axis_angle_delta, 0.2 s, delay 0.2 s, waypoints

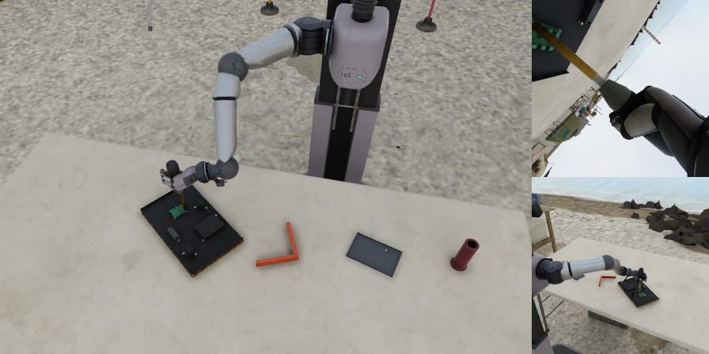R 528 -516 176, -35 -91 -20, 94 -35 -2, 0, tips 13 34 100, 17 39 104, 4 32 100, -10 38 102. Base. Camera 1268 -27 1125, -64 -15 -76, -21 98 -1

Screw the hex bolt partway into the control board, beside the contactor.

position: 0.0 -0.2 -0.3; rotation: 1.00 -0.08 0.03 0.9; thumb: 0.0 1.5 -0.5; index: -0.3 -2.6 -1.7; middle: 0.0 -0.3 -0.2; ring: 0.0 0.0 0.0
base: 0.0 0.0 0.0
